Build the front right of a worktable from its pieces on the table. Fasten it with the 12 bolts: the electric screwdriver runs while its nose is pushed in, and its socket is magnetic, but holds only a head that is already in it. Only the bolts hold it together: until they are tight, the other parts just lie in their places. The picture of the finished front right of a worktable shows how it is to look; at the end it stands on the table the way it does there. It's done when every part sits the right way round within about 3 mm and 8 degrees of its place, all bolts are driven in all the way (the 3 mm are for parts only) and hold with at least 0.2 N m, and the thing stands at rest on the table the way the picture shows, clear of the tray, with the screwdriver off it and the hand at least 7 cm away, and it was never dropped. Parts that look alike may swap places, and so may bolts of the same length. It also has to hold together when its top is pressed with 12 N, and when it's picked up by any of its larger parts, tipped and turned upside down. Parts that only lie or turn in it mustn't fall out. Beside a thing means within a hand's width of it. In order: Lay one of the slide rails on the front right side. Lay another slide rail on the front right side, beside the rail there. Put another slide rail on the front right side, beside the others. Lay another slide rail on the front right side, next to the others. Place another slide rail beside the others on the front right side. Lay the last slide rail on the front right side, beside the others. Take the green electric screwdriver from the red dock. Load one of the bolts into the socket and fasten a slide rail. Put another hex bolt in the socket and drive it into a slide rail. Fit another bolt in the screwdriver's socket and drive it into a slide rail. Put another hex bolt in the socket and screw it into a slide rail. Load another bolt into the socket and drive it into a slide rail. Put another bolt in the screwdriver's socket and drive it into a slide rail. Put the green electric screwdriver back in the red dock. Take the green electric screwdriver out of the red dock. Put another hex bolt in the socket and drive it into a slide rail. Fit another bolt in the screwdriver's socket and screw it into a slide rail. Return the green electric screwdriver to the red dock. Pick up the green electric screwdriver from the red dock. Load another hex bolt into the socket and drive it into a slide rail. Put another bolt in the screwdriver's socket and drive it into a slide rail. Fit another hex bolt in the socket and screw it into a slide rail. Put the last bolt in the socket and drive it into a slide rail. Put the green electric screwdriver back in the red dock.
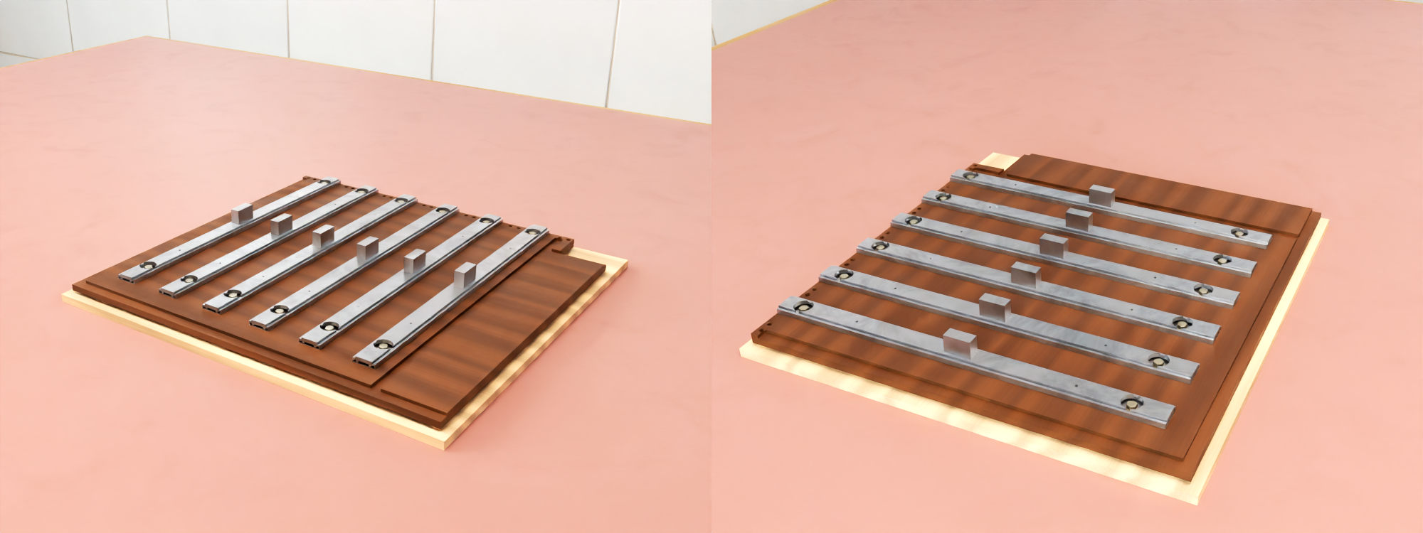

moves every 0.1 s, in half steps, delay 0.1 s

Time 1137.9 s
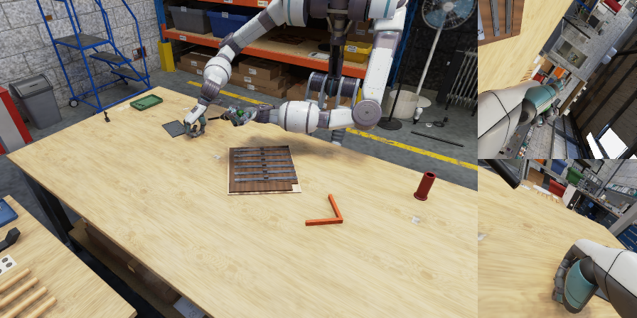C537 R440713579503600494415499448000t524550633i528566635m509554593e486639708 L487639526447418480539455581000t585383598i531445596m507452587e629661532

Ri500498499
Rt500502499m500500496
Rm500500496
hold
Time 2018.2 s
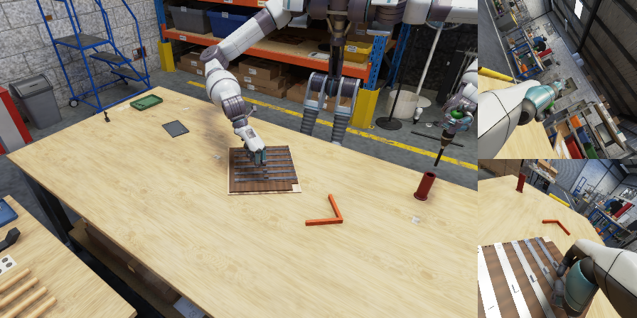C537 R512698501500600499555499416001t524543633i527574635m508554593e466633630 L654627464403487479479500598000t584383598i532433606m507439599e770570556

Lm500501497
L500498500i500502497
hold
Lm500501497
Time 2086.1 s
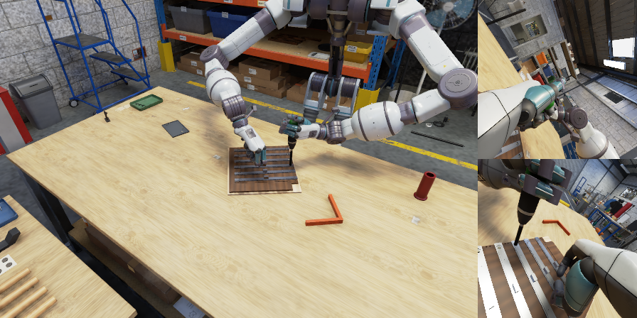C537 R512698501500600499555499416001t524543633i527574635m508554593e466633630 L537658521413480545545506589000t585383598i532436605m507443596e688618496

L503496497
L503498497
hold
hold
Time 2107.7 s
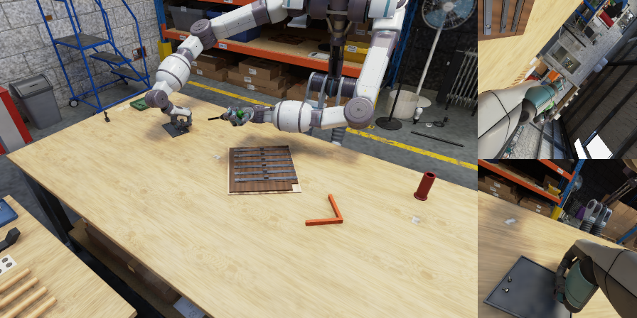C537 R421712596497600506586499551000t524552632i528565635m509554582e452608658 L488639526457414473536457582000t585383598i532437605m507444595e621658530

R493498508m500501498
R495498505m500501498
R497498505m500501498
R500498502m500501499
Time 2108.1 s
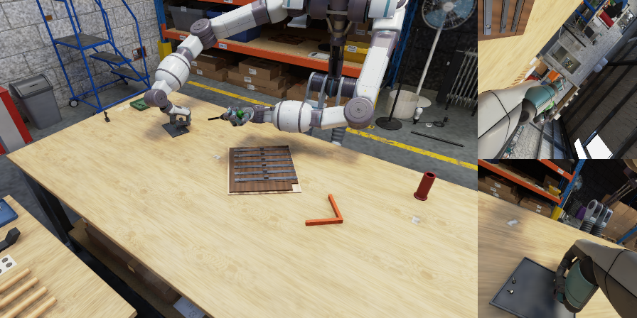C537 R419711598497600506586499551000t524552632i528565635m509555579e452608659 L488639526457414474536457582000t585383598i532437605m507444595e621658530

R502496500500496500500i502487492
R502492498500484500500t502507496i501494495m500499504
R501490496500472500500t501497499i499503499m500500507
R501490494500466500500t500492501i498508501m500498511
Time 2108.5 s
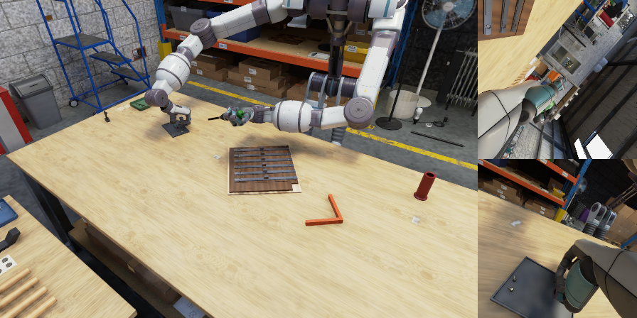C537 R419710598497600506582499558000t524552632i528566635m509555581e452608659 L488639526457414473536457582000t585383598i532437605m507444595e621658530

R503494493500468500500t500492501m500499510
R501498496500482500500i499505501m500500507
Rt500497501m500500503
Rm500500502
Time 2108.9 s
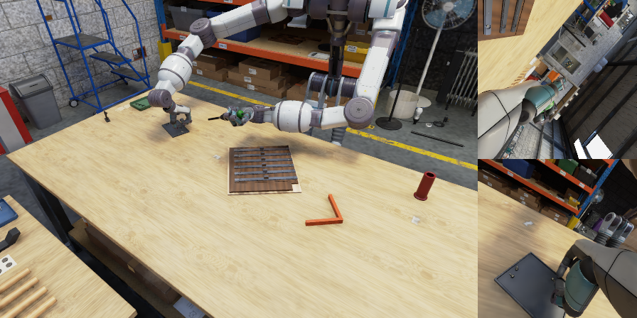C537 R420709596496600505570500571000t524544633i527573635m509554592e452607658 L488639526457414473536457582000t585383598i532437605m507444595e621658530

hold
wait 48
R500488502
R500470502
R501458506501508506500
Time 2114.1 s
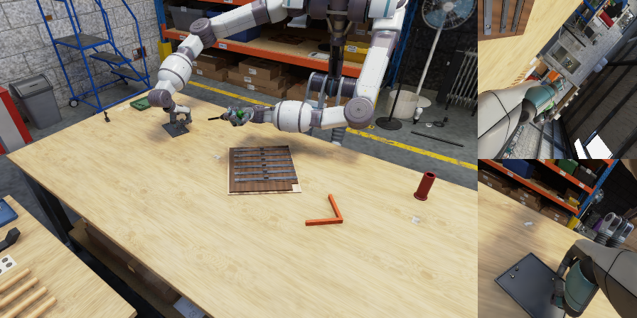C537 R420709597496600505570500571001t524543633i527573635m509554593e452607658 L488639526457414473536457582000t585383598i532437605m507444595e621658530

R504456509503520516500
R505468513506532525500
R503484516506540529500
R503498516507544531500e499482525
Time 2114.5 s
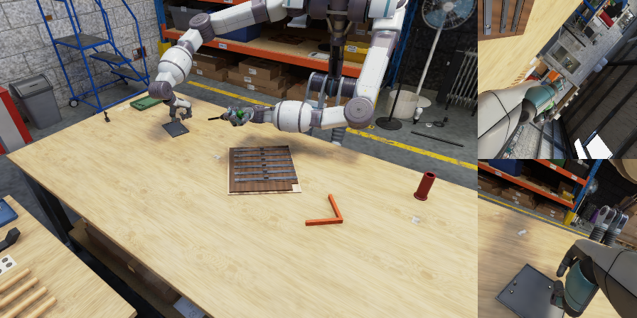C537 R420700599485599508579506561001t524543633i527573635m509554593e451602665 L488639526457414474536457582000t585383598i532437605m507444595e621658530

R501502514507546531500 L500498500
R501502514505546532500
R504506518503546532500
R502504518501548533500
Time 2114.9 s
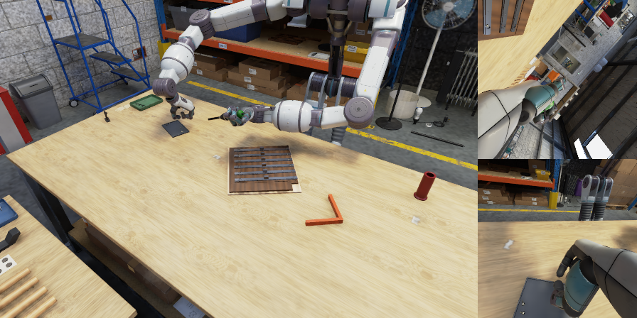C537 R419700602467592522591525533001t524543633i527573635m509554593e451599670 L488639526457414473536457582000t585383598i532437605m507444595e621657530

R498502517501548531500
R499502515500548529500
R501502514498548529500
R499500515496548530500
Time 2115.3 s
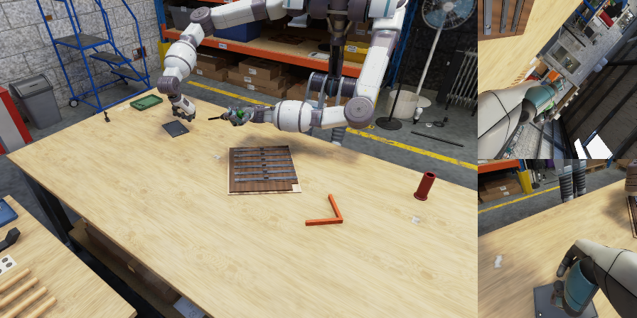C537 R419700607457582537589546500001t524543633i527573635m509554593e451597675 L488639526457414474536457582000t585383598i532437605m507444595e621657530

R497500513494550528500
R497500513493550526500
R497500513492550526500
R496500511490548527500
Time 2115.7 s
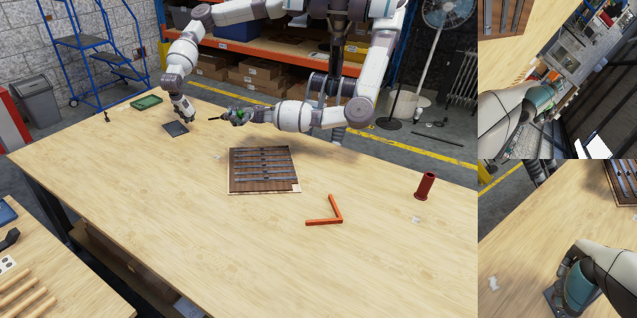C537 R418700610457574551571563469001t524543633i527573635m509554593e452594680 L488639526457414474536457582000t585383598i532437605m507444595e621657530

R494500511488548527500
R495498507487550523500
R495498507485550524500
R495500507482548522500
